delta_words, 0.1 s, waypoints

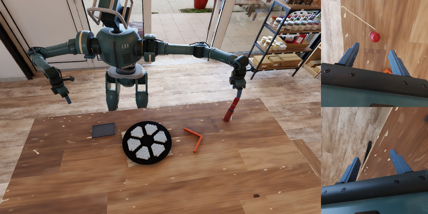R -584 829 775, 1 100 0, 74 0 -68, 70. L 488 700 753, 26 96 0, 2 0 -100, 70. Base. Camera 983, 3 75 66, 100 -4 0

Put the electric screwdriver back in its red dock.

done
